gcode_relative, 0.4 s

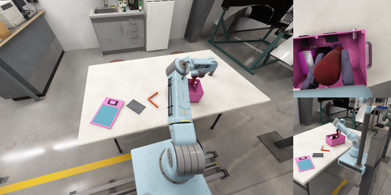R 611 -436 956, 42 -11 -90, -28 -96 -1, 34. Base. Camera 13 166 1567, 61 -16 -78, -25 -97 0

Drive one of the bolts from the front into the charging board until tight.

G91 G1 X0.1 Y0.0 Z-2.7 A0.0 B0.0 C0.0 S0.3
